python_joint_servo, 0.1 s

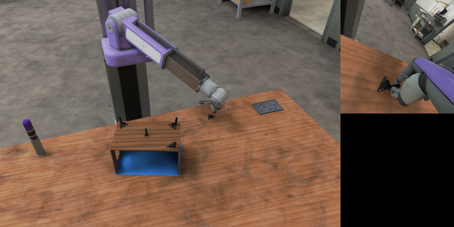R joints -32 72 195 31 -93 -126, 487 382 27, 0 0 -100, -90 43 0, 0, tips 16 40 120, 17 57 121, 7 33 70, -8 28 64, -17 31 57. Torso joints 695. Base. Camera 1567 -168 1031, -74 20 -64, 29 96 -3
arm.servo_j([-0.565, 1.260, 0.195, 0.541, -1.625, -2.207])
arm.gripper.move(0.000)
arm.move_thumb(0.016, 0.040, 0.120)
arm.move_index(0.017, 0.057, 0.121)
arm.move_middle(0.007, 0.033, 0.070)
arm.move_ring(-0.008, 0.028, 0.064)
arm.move_little(-0.017, 0.031, 0.057)
torso.move(0.695)
base.move(0.000, 0.000, 0.000)

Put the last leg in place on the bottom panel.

arm.servo_j([-0.563, 1.280, 0.190, 0.542, -1.642, -2.195])
arm.move_thumb(0.018, 0.051, 0.117)
arm.move_index(0.018, 0.047, 0.118)
arm.move_ring(-0.008, 0.028, 0.063)
arm.move_little(-0.016, 0.031, 0.057)
